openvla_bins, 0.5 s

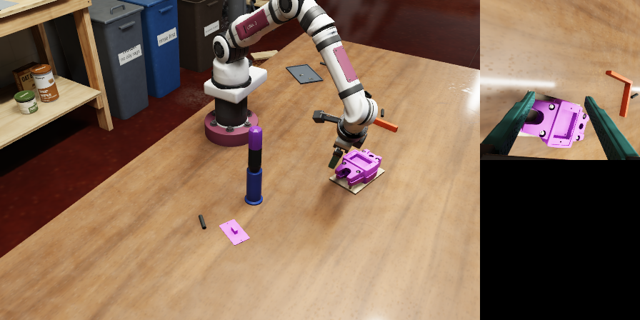R 267 -23 1157, 3 34 94, 48 -83 28, 77. Camera 1528, 0 -79 -61

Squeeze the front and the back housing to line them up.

127 134 124 99 92 75 254
